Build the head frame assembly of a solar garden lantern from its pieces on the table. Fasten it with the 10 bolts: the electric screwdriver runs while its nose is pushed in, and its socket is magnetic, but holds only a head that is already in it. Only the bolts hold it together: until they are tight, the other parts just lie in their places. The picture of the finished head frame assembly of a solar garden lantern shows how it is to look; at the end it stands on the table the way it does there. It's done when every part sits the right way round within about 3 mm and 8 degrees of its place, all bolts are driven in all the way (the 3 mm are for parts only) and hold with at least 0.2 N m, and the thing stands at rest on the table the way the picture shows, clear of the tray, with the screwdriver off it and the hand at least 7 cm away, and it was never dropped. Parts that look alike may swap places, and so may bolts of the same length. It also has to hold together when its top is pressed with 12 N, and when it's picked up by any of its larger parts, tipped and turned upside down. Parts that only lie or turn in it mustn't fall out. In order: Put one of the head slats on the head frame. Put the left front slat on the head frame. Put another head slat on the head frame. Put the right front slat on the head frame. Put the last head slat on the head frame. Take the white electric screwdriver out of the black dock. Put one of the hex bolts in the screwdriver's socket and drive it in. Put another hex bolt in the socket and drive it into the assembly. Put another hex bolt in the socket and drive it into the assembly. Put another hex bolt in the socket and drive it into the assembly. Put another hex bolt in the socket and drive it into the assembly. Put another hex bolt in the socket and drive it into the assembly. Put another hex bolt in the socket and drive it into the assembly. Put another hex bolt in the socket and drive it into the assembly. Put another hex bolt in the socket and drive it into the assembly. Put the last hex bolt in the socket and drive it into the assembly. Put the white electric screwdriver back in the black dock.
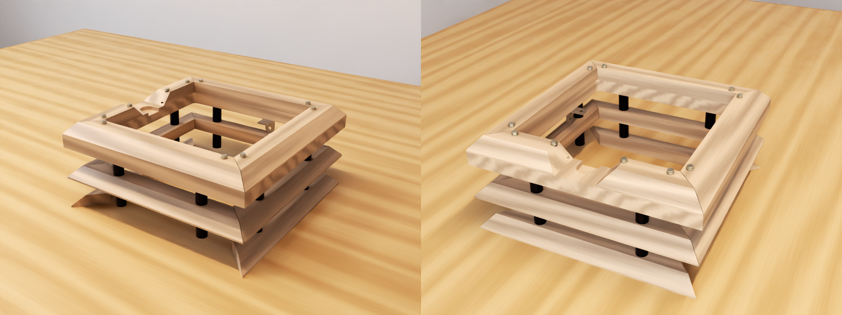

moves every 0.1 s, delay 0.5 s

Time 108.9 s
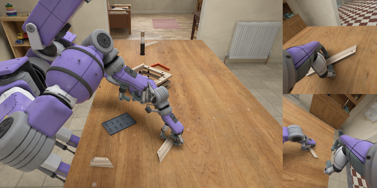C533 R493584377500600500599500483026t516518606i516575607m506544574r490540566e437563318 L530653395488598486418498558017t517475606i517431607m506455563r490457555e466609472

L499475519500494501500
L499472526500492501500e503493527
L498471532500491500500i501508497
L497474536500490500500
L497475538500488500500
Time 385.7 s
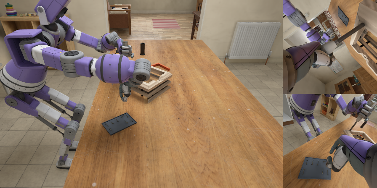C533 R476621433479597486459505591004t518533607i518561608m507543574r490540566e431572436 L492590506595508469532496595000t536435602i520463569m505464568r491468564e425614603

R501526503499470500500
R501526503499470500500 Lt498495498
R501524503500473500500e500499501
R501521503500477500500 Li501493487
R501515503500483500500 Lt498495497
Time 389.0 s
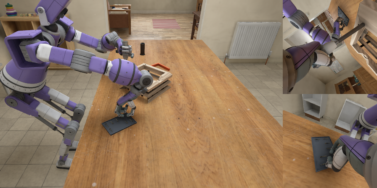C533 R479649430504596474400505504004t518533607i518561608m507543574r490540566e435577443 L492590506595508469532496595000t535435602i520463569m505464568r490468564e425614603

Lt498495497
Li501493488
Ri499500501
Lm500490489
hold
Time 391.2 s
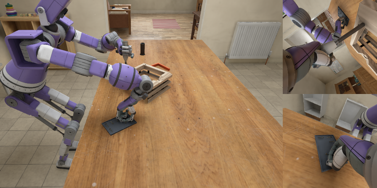C533 R479651429504596474400505504000t518539606i519552608m507543573r490540564e435579443 L492590506595508469532496595000t536435602i520463569m506464568r491468564e425614603

Rm500501498
Rr500501499
Rt500502499i501497498
hold
Rt500501499m499500501
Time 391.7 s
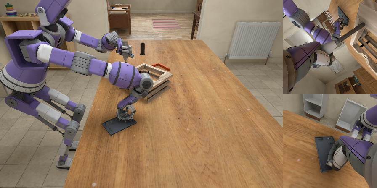C533 R479649429504596474400505504000t518539606i519552608m507543567r490541560e435578443 L492590506595508469532496595000t536435602i520463569m506464568r491468564e425614603

Rr500500501
Ri500498499m500499502
Rr500499502 Lr498489487
Rt500501500
Rm500500501
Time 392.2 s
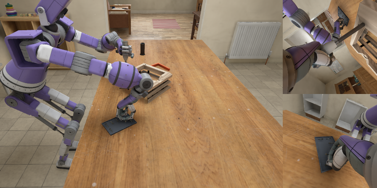C533 R479649429504596474400505504000t518539606i520552608m507544567r490542559e435578443 L492590506595508469532496595000t536435602i520463569m506464568r491468564e425614603

hold
Rr500500501 Lr499489487
Rm500500501 L500504500
L500502500500499499500
L500501501500498499500
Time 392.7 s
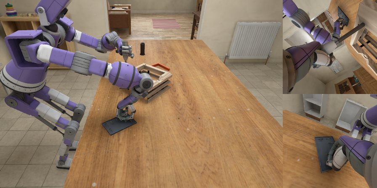C533 R479649429504596474400505504000t517539606i519552608m507543568r490541561e435578443 L492590506595508469532496595000t536435602i520463569m505464568r490468564e425614603

L499500501500497499500
L499498502499497498500
L499497502499497499500r500489487
L499496501
L499493500
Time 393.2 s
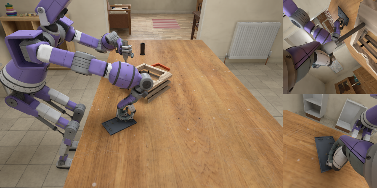C533 R479649429504596474400505504000t517539606i519552608m507543570r490541562e435578443 L491590506595508470530496595000t536435602i520463569m505464568r490468564e425615603

L499493500
hold
hold
hold
R500500500 Lr499489487
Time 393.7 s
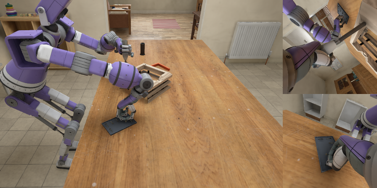C533 R479649429504596474400505504000t517539606i519552608m507543570r490541562e435578443 L491588507596506474527496596000t536435602i520463569m506464568r491468564e425616602

Li501493488
Lm499490489
hold
hold
hold
Lt498495497m500490489
hold
hold
hold
hold
Lr498489487
hold
Lm501490489
hold
Lr499489487
hold
hold
hold
Lm500490489
hold
hold
Li502492489
Lr500489487
hold
hold
Lr499489487
hold
hold
Li501493488
hold
hold
hold
Lm499490489
hold
hold
Lm500490489
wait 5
Lr498489487
hold
hold
Li502493488
Lm501490489r499489487
hold
hold
hold
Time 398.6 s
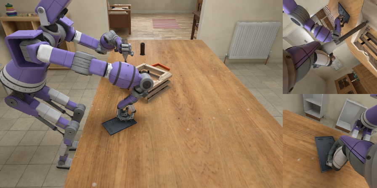C533 R479649429504596474400505504000t517539606i519552608m507543570r490541562e435578443 L491587507596506473527496596000t535435602i520463569m505464568r491468564e425616602

hold
Lm500490489r499489487
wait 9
Lm499490489
Lr500489487
hold
R500502500
R500503500
R500505500 Lm500490489
R500505500 Li501493487
R499504500
R499503500 Lr499489487
hold
R500501500
R500501500
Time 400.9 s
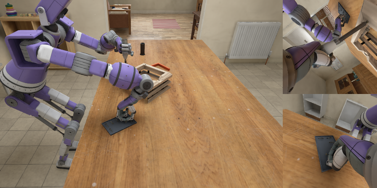C533 R479651429504596474400505504000t517539606i519552608m507543570r490541562e435580444 L491587507596506473527496596000t535435602i520463569m505464568r491468564e425616602

hold
Lm501490489
hold
hold
hold
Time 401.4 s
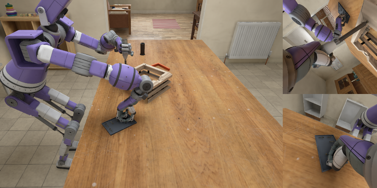C533 R479652429504596474400505504000t517539606i519552608m507543570r490541562e435580444 L491587507596506473527496596000t535435602i520463569m505464568r491468564e425616602

Lr498489488
Rt500501500i500499500
Rt500499500i500501500 Lm500490489
hold
Rt500497500i500503500
Rt500497500i500503500
Rt500494500i499507500 Li502493488
Rt500494500i498508500m500500502r500500502 Lr499489487
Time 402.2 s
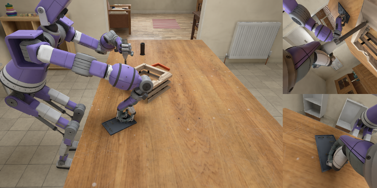C533 R479652429504596474400505504000t517539606i519552608m507543570r490541562e435580444 L491587507596506473527496596000t535435602i520463569m506464568r490468564e425616602

Rt500497501i498508501m500500503r500499503
Rt500501500
Rt500502500m500500502r500500502 Lm499490489
Rt500501500i499503501m500500502
Rt500501499i500499500m499500500r500500499 Li501493488
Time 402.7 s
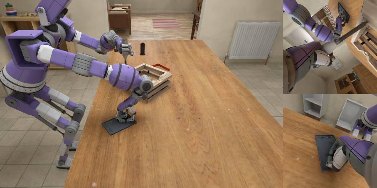C533 R479652429504596474400505504003t517533606i519558607m507543570r490541563e435580444 L491587507596506473527496596000t536435602i520463569m506464568r490468564e425616602

Rm500500498r500500498
Rr500500498 Lr500489487
Ri500499500m500500498r500500498 Lm500490489
hold
hold
Rm500500499
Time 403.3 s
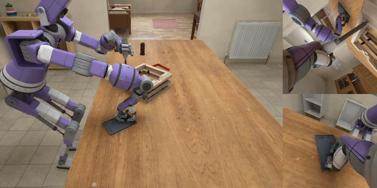C533 R479652429504596474400505504004t517534606i518561607m506543573r490540564e435580444 L491587507596506473527496596000t535435602i520463569m505464568r491468564e425616602

hold
Lm501490489
R500499500t500503499i500497499
R500498500t501506498i501494498m500501498r500501498 Lr499489487
R500495500t501507497i501494497m500500497r500500497
R500492500t500497502i500502502m500500502r500500504
R498488503500499500500m500500503 Li502493488
R495483507500496500500m500500503
R490480513500493500500m500500502 Lm500490489
R484480519501490500500m500500503
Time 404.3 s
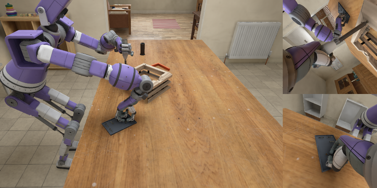C533 R479651428504596474400505504000t518539603i519556605m506544568r490541561e435579443 L491587507596506473527496596000t535435602i520463569m506464568r491468564e425616602

R480483521501487500500 Lr498489487
R479489521500487500500
R483493518500490501500
R488495513500493501500
R493497507500495501500 Lm499490489
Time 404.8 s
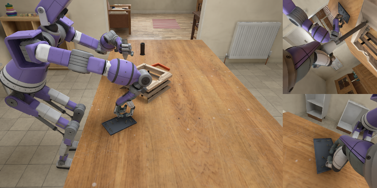C533 R475643434507596474400506494003t518534606i519560608m506543572r490541566e431570436 L491587507596506473527496596000t536435602i520463569m506464568r491468564e425616602

hold
Lt498495496i501493488
R500500500
R500500501 Lr499489487
hold
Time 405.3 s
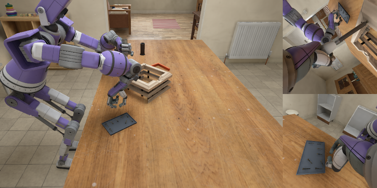C533 R468639442512596476403506477003t518534606i519560608m506543574r490541566e427565431 L491587507596506473527496596000t536435602i520463569m506464568r490468564e425616602

hold
Lt499496498m500490489
Lr500489487
hold
Lm501490489
Lt498496498
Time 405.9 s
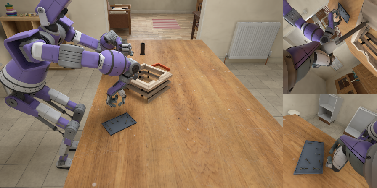C533 R468639442511596476403505476003t518534606i519560608m506543574r490541566e427565432 L491587507596506473527496596000t536435602i520463569m505464568r491468564e425616602

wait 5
Lr499489487
Li502493488
hold
Lm500490489
hold
hold
Lr498489487
Lm499490490
hold
Li501493488
hold
Lm500490489
hold
hold
Lr499489488
hold
hold
Lr500489487
Lm501490489
hold
hold
R500500500500501500500 L500499500
R500499499500503500500 L500498500
R501498498500506500500 L500497500r499489487
R501499497500511500500
R501500497500517500500e502502502 L500497500t499496498m500490489
R502500495500523500500 L500495503i502493488e501497502
R502500494500527500500 L500494505
R503501493500529499500 L500493506
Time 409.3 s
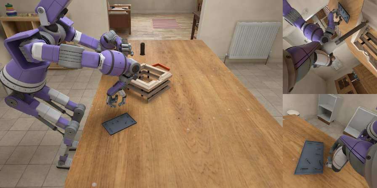C533 R468638442510596475402505481003t518534606i519560608m506543574r490541566e428565432 L491587507596506473527496596000t535435602i520463569m506464569r491468564e425616602

R502504492500529500500 L499496507
R503501492500529500500 L499494510
R502501493500530500500 L498494514t498495497m499490489r498489487
R502501493500529499500 L497494515
R501502492500529500500e495505493 L498494516501499500500
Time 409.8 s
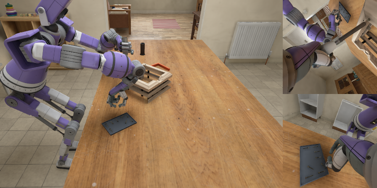C533 R468638440500596473402505518003t518534606i519560608m506543574r490541566e429568433 L491585508596506473527496596000t536435602i520463569m506464569r491468564e425614603

R502502492500529500500 L498496519
R502502492500530500500 L498497523i501493488
R502502492500530499500 L498496524r499489487
R502502492500529499500 L498497522
R502502492500529500500e487500485 L498497522500499501500
